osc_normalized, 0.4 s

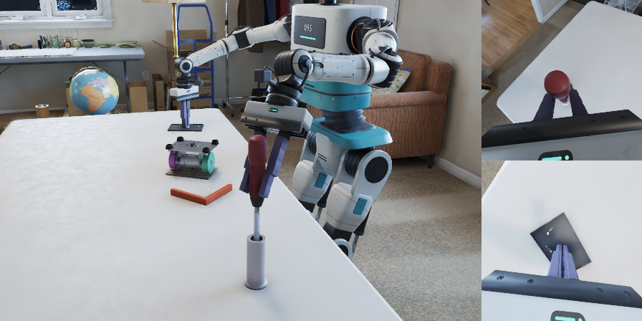R 440 -510 15, 0 1 -100, 89 45 1, 3. L 641 661 217, 47 33 -82, 58 -81 0, 30. Base. Camera 981 1400 572, -36 -87 -34, -92 39 0

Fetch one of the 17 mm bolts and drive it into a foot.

[0.000, 0.003, 0.030, 0.000, 0.000, 0.000, 0.93, -0.032, -0.262, 0.299, -0.008, 0.006, -0.106, 1.00, 0.000, 0.000, 0.000]
